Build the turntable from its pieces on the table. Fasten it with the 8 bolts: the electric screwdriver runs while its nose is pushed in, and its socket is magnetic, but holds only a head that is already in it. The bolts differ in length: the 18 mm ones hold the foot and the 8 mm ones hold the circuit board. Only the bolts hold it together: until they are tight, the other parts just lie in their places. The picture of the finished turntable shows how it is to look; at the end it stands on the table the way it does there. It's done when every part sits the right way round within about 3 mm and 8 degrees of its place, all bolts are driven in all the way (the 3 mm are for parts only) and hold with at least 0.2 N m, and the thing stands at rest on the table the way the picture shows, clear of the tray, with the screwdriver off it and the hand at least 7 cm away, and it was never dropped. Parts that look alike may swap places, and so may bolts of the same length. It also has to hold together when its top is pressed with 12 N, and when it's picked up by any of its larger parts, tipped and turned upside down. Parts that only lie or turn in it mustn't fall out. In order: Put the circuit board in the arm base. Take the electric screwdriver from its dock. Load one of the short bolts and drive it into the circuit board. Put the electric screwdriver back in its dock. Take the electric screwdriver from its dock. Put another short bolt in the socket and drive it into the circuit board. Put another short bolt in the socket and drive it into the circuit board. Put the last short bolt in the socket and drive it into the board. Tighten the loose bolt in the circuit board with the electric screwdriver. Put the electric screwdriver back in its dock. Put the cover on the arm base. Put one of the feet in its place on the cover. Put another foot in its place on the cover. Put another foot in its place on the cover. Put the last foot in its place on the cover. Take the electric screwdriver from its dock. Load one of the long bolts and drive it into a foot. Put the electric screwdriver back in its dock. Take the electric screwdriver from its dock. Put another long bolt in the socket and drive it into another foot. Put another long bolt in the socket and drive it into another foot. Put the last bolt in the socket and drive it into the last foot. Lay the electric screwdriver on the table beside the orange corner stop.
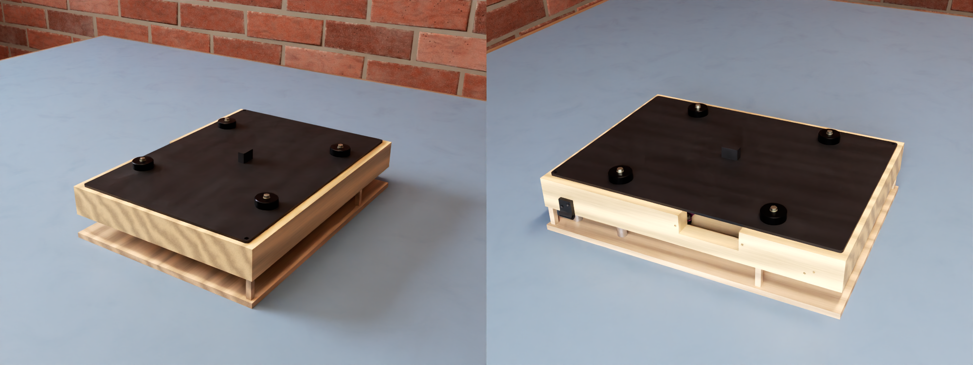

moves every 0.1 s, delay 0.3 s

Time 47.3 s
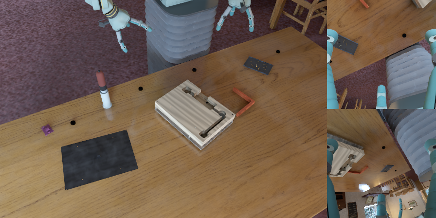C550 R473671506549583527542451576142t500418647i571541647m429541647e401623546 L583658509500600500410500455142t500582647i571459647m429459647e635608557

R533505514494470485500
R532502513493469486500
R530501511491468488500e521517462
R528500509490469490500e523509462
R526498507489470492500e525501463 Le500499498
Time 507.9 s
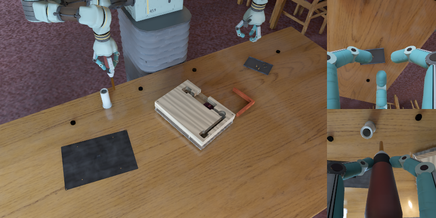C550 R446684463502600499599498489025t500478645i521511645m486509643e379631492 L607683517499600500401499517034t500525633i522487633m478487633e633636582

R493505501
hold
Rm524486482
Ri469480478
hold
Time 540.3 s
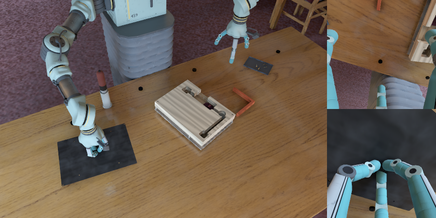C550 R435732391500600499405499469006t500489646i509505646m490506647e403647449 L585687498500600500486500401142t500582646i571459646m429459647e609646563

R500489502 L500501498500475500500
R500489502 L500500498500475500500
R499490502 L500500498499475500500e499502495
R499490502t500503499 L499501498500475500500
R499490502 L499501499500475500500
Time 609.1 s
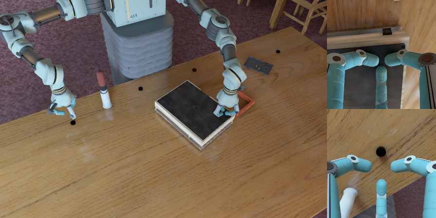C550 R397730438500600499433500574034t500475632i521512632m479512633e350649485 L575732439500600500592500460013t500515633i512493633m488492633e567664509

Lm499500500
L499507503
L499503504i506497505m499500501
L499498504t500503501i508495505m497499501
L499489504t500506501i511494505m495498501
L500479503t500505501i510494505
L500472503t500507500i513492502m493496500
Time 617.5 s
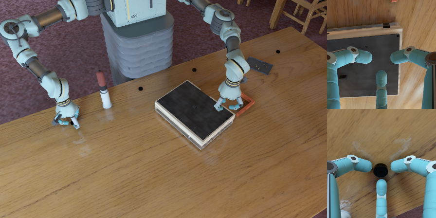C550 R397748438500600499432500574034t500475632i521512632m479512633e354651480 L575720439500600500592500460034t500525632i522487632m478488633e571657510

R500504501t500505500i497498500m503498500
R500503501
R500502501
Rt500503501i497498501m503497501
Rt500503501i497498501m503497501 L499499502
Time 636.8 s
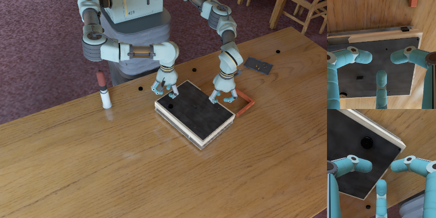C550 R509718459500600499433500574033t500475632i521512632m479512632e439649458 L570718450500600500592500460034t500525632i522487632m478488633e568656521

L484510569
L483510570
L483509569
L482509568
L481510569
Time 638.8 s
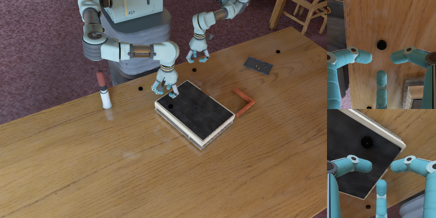C550 R509718459500600499433500574033t500475632i521512632m479512632e439649458 L551730530500600500592500460034t500525632i522487632m478488633e604669577

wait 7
L499501500
L498509501
L497520501
L497529501
L497534500
L497532500
L497527500
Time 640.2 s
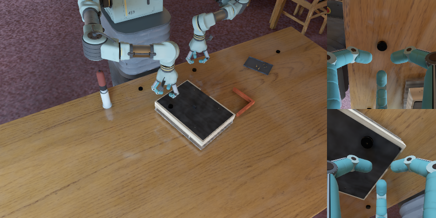C550 R509718459500600499433500574033t500475632i521512632m479512632e439649458 L551732530500600500592500460034t500525632i522487632m478488633e604670577

L499521500
L499516500
hold
L499504501
hold
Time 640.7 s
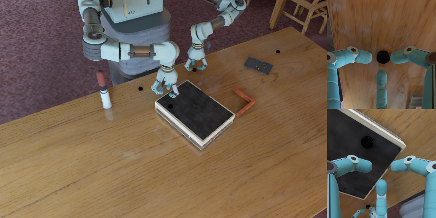C550 R509718459500600499433500574033t500475632i521512632m479512632e439649458 L550745530500600501592500460034t500525632i522487632m478488633e602677577

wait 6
L499499500
L499500500
L499502500
L499503501
L499503501
L499503501
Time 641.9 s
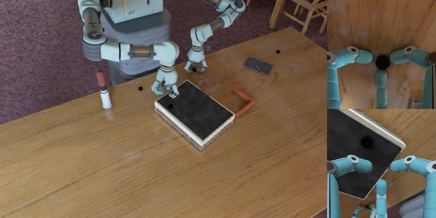C550 R509718459500600499433500574033t500475632i521512632m479512632e439649458 L551747530500600500592500460034t500525632i522487632m478488633e601679578

L499503501t500496500i497502500m503502500
Lt500495501i496502501m504502501
hold
Lt500497501i496502501m504502501
Lt500497500i496502500m504502500
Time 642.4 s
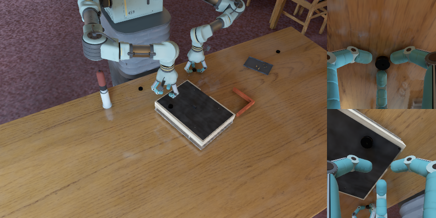C550 R509718459500600499433500574033t500475632i521512632m479512632e439649458 L551748530500600500592500460032t500523632i521488632m479488632e601679578

L499502501t500497500i496502500m504503500
Lt500497500i496502500m504503500
Lt500499500i496502500m501501500
Lt500501500i499501500
Lt500500499i499501499m502501499
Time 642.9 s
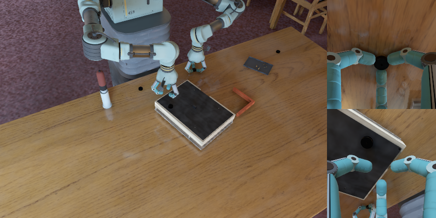C550 R509718459500600499433500574033t500475632i521512632m479512632e439649458 L551748530500600500592500460022t500519632i516490632m484490632e601679578

hold
Li499500500
Lm501500500
Le496514505
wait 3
L499500502
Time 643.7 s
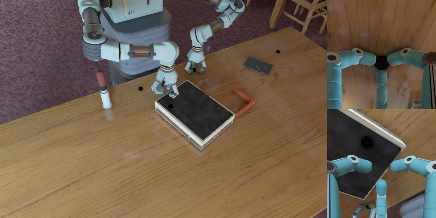C550 R509718459500600499433500574033t500475632i521512632m479512632e439649458 L551748530500600500592500460021t500519632i516491632m484491632e601680578

L499494502
L499487502
L499479501
L499475501i499501499m502501499
L499474501
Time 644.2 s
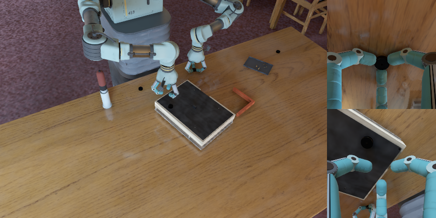C550 R509718459500600499433500574033t500475632i521512632m479512632e439649458 L551748530500600500592500460022t500519632i516491632m484491632e600682579

L499474501
L499474500m501501499
L499474500
L498473500
L498472498
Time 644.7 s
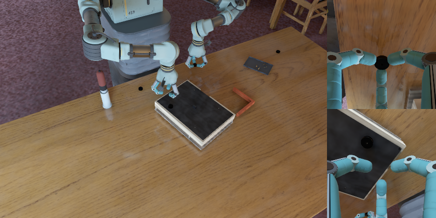C550 R509718459500600499433500574033t500475632i521512632m479512632e439649458 L551738530500600500592500460021t500519632i516491632m484491632e602678578

L497469492
L497467483
L495473465
L493481449
L492491436
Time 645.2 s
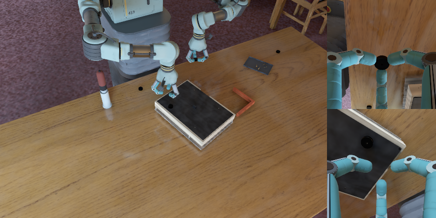C550 R509718459500600499433500574033t500475632i521512632m479512632e439649458 L550728529500600500592500460021t500519632i516491632m484491632e603673576

L491497431500500499500
L490499431
L488499435
L489498440
L491499446
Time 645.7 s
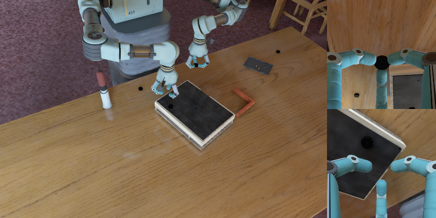C550 R509718459500600499433500574033t500475632i521512632m479512632e439649458 L548722507500600501592500460021t500519632i516491632m484491632e598669559

L493499454
L494500462
L495500471
L496500478
L498499487
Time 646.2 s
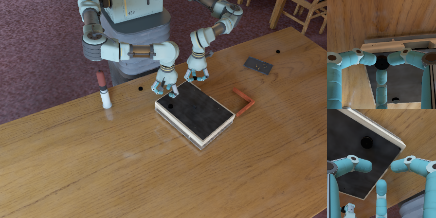C550 R509718459500600499433500574033t500475632i521512632m479512632e439649458 L545722484501600501592500460021t500519632i516491632m484491632e588667541

hold
hold
hold
Lt500500501
hold
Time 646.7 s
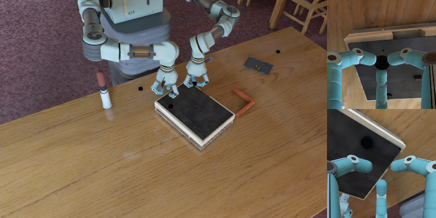C550 R509718459500600499433500574033t500475632i521512632m479512632e439649458 L544722477501600501592500460021t500519632i516491632m484491632e583666535

hold
Lt500499499
hold
hold
hold
hold
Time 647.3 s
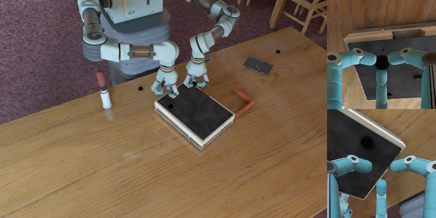C550 R509718459500600499433500574033t500475632i521512632m479512632e439649458 L544722477501600500592499460022t500520633i516491632m484491632e583666535

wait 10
L499500501
L500507501
L500515501m500501500
L501521501
L501521501
L501518501
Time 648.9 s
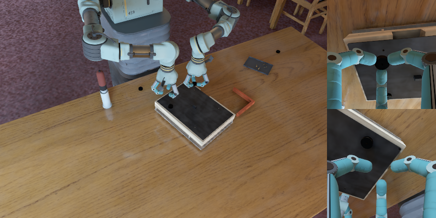C550 R509718459500600499433500574033t500475632i521512632m479512632e439649458 L544723477501600500592499460021t500520632i516491632m484491632e583667535

L500513500
Lm501500500
hold
hold
hold
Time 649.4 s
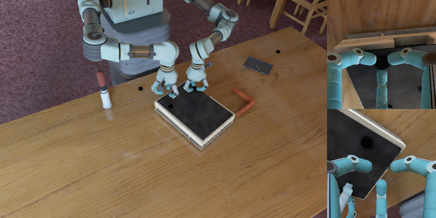C550 R509718459500600499433500574033t500475632i521512632m479512632e439649458 L544731477501600500592499460022t500520632i516491632m483491632e582672536

Lt500499500i499500500m502501499
hold
L500499501
Lt500501500i501500500m500499500
Lt500503501i503498501m496497501
Lt500506501i506497501m494496501
Li506497501m494496501
Lt500505500i505497500m495497500
Lt500504500i504497500
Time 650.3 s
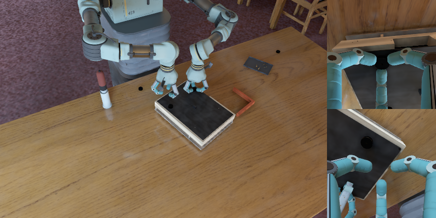C550 R509718459500600499433500574033t500475632i521512632m479512632e439649458 L544732476501600500592499460021t500520632i516491632m485491632e582672536

Lm498499500
L499499501t500500501
Li501500501m500500501
Li500500501
Lt500499500i499501500
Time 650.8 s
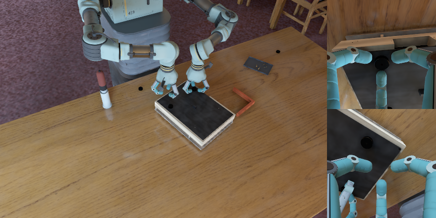C550 R509718459500600499433500574033t500475632i521512632m479512632e439649458 L544732476501600500592499460036t500527632i522487632m478487632e582672536

hold
Li499501500
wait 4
L500498501
L499493501
L499486501
L499477500
L499471500
L500470500
L500473501
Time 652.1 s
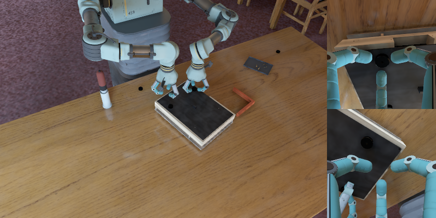C550 R509718459500600499433500574033t500475632i521512632m479512632e439649458 L544730476501600500592499460034t500525633i522488633m478487633e582671536

L500478501
L500484501
hold
hold
hold
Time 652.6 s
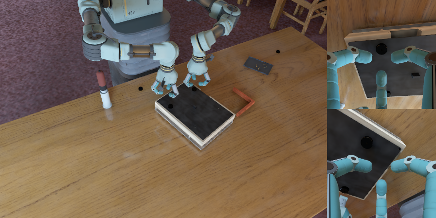C550 R509718459500600499433500574033t500475632i521512632m479512632e439649458 L544720476501600500592499460034t500525633i522488633m478487633e583665535

hold
hold
hold
hold
hold
hold
L499498501
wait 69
R497498501 L498498501
R488495499 L495496502
R476491497 L489494504
R462485494 L481496506
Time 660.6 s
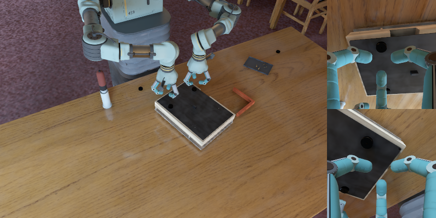C550 R509718459500600499433500574033t500475632i521512632m479512632e439649458 L544718476501600500592499460034t500525633i522488633m478487633e583663535

R451481493 L471500508
R443478492 L462505510
R439477491 L456508511
R437476490 L453509511
R436476490 L452509511
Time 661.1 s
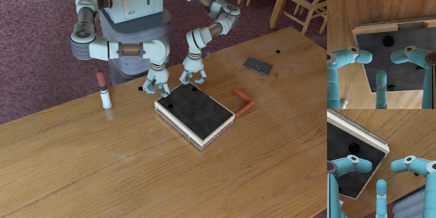C550 R497714457500600499433501574033t500475632i521512632m479512632e429647456 L538717478501600500592499460034t500525633i522488633m478487633e582663533

R436476490 L451508512
R436476491 L451508513
R437476491 L451507514
R438476492 L451506513
R438477492 L451507514e470508482
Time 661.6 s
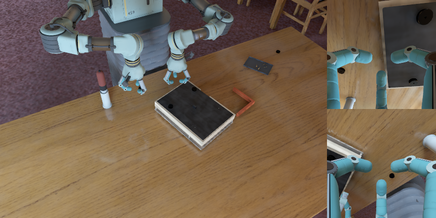C550 R472705452500600499433501574033t500475632i521512632m479512632e404640458 L519721482501600500592499460034t500525633i522488633m478487633e574668527

R438477491 L451508514
R437477491 L453509514
R437477491 L456508514e469506485
R438478492 L459506513e471502486
R441479492 L463505512
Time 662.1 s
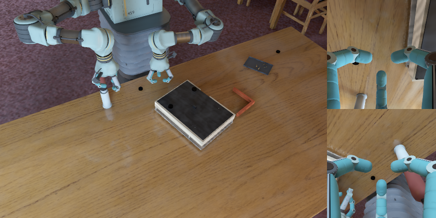C550 R446696448500600499433501574033t500475632i521512632m479512632e380636466 L499725487501600500592499460034t500525633i522488633m478487633e562672520

R447481493 L467504509
R455482494 L472504508
R463484495 L477503506
R470486496 L481502506
R477489498 L486502505e488500496
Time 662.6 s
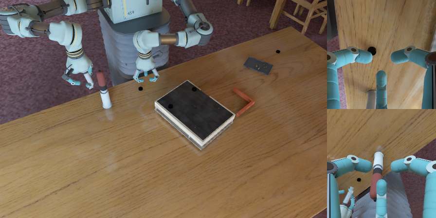C550 R422688444500600499433501574033t500475632i521512632m479512632e362635478 L483728491501600500592499460034t500525633i522488633m478487633e550673514

R483491499 L489501505
R490494500
hold
hold
hold
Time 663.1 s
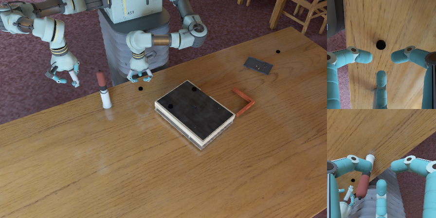C550 R411684443500600499433500574033t500475632i521512632m479512632e355635484 L476729493501600500592499460034t500525633i522488633m478487633e544674512

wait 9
L500502501
L500511500
L499522499e498512503
L499531499e497512503
L499535500
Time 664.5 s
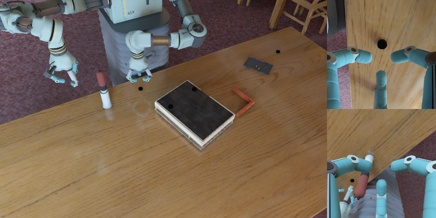C550 R410683443500600499433500574033t500475632i521512632m479512632e355635484 L476729493501600500592499460034t500525633i522488633m478487633e543674512

L499532501
L499528501
L500521501
L501516501
L501509501
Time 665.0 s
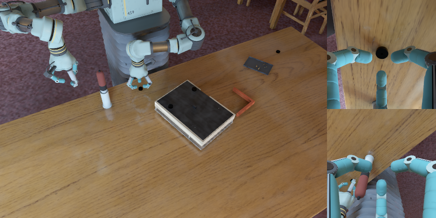C550 R410683442500600499433500574033t500475632i521512632m479512632e355635484 L475742492501600501592499460034t500525633i522488633m478487633e542679513

L501504501
hold
hold
hold
hold
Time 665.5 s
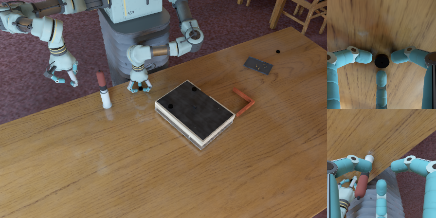C550 R410683443500600499433500574033t500475632i521512632m479512632e355635484 L475748492501600500592499460034t500525633i522488633m478487633e541684514

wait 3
L501499501
L501501501
L500502501
L500504501
L500504502
hold
Lt500496500i496502500m504502500
L501502501
hold
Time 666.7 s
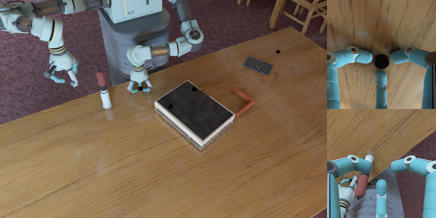C550 R410683443500600499433500574033t500475632i521512632m479512632e355635484 L475748492501600500592499460034t500525632i522488632m478488632e541684515

L501502502t500497501i496502501m504502501
Lt500497501i496502501m503502501
Lm504502501
Lt500496500i496502500m504503500
Lt500496500i499500500m504503500
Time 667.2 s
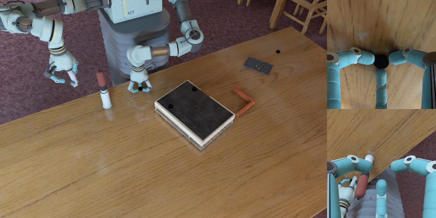C550 R410683443500600499433500574033t500475632i521512632m479512632e355635484 L475748492501600500592499460026t500522632i518490632m482489632e541684515

Lt500501500m504503500
Lt500500499i498501499m502501499
hold
Lm501500499
Le500495498
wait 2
L501501501
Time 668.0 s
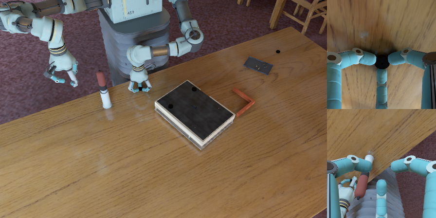C550 R410683443500600499433500574033t500475632i521512632m479512632e355635484 L475748492501600500592499460021t500520632i516491632m485492632e541684515

L501495501
L501488501
L501476501
L501466500
L501456501
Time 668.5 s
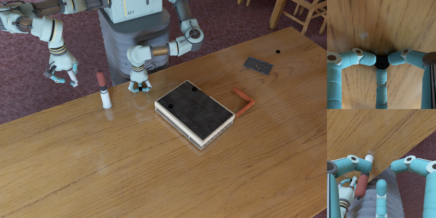C550 R410683443500600499433500574033t500475632i521512632m479512632e355635484 L475748492501600500592499460021t500520632i516491632m485491632e542682514

L501450501i499502499
L501450502
L501453501
L500460502i498501499
L500466501
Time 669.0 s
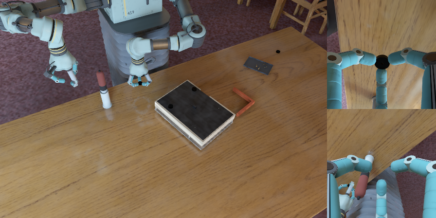C550 R410683443500600499433500574033t500475632i521512632m479512632e355635484 L476735492501600500592499460021t500520632i516491632m485491632e543674511

L500474502
L500481501
L500488502
hold
Lm501501500
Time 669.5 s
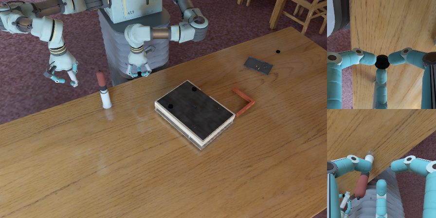C550 R410683443500600499433500574033t500475632i521512632m479512632e355635484 L476719492501600500592499460021t500520632i516491632m485491632e543663509

hold
hold
Lm501501499
hold
hold
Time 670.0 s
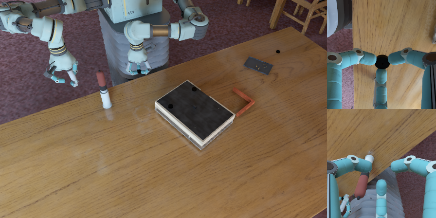C550 R410683443500600499433500574033t500475632i521512632m479512632e355635484 L476717492501600501592499460021t500520632i516491632m485491632e543661509

hold
B502504500
B508515500
B515530500
B520541500
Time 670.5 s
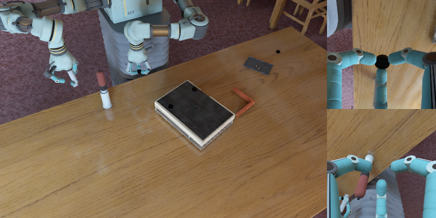C550 R410683443500600499433500574033t500475632i521512632m479512632e355635484 L476717492501600500592499460021t500520632i516491632m485492632e543661509

B520542500
L503498502500500501500 B517534500
B509519500
L490498501
hold
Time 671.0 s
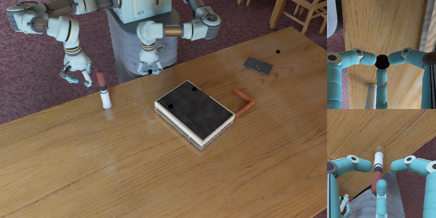C550 R427683443499600499433500574033t500475632i521512632m479512632e371635484 L492717492501600500592500460021t500520632i516491632m485492632e560661509

hold
hold
hold
hold
hold
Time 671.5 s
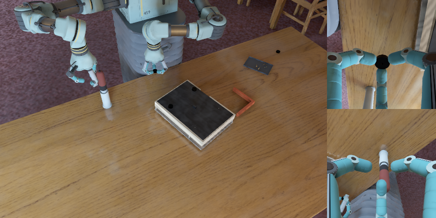C550 R428684443500600499433501574033t500475632i521512632m479512632e375636485 L494717493501600500592499460021t500520632i516491632m485492632e563661509

hold
hold
hold
hold
hold
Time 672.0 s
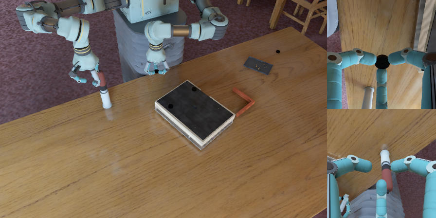C550 R431683443500600499433500574033t500475632i521512632m479512632e376635484 L497717492500600501592500460021t500520632i516491632m485492632e564661509

hold
hold
hold
L501494501
L503488500
